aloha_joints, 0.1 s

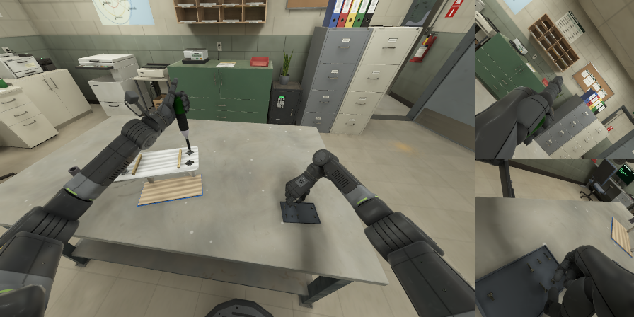R joints 62 21 -51 46 87 -98 -101, 521 -177 784, -4 -2 -100, -50 87 0, 3, tips 18 34 107, 18 60 108, 7 43 74, -10 40 66, -21 39 60. L joints 52 50 -35 96 33 -16 117, 652 243 1172, 54 -84 8, -83 -55 -12, 0, tips 65 -95 80, 21 -43 79, 5 -41 79, -11 -37 77, -29 -45 77. Torso joints 279. Base. Head 7 38. Camera 106 12 1377, 75 10 -65, 13 -99 -1
[0.909, 0.872, -0.612, 1.669, 0.576, -0.276, 2.049, 0.00, 0.065, -0.095, 0.080, 0.021, -0.043, 0.079, 0.005, -0.041, 0.079, -0.011, -0.037, 0.077, -0.029, -0.045, 0.077, 1.076, 0.366, -0.884, 0.809, 1.519, -1.710, -1.767, 0.03, 0.018, 0.034, 0.107, 0.018, 0.060, 0.108, 0.007, 0.043, 0.074, -0.010, 0.040, 0.066, -0.021, 0.039, 0.060, 0.279, 0.000, 0.000, 0.000, 0.129, 0.659]

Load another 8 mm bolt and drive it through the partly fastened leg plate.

[0.911, 0.873, -0.615, 1.672, 0.575, -0.283, 2.047, 0.01, 0.064, -0.096, 0.080, 0.022, -0.044, 0.075, 0.005, -0.042, 0.073, -0.011, -0.038, 0.072, -0.029, -0.045, 0.075, 1.076, 0.367, -0.884, 0.810, 1.520, -1.710, -1.767, 0.03, 0.018, 0.034, 0.107, 0.018, 0.059, 0.108, 0.006, 0.043, 0.074, -0.010, 0.040, 0.066, -0.021, 0.039, 0.059, 0.279, 0.000, 0.000, 0.000, 0.129, 0.659]
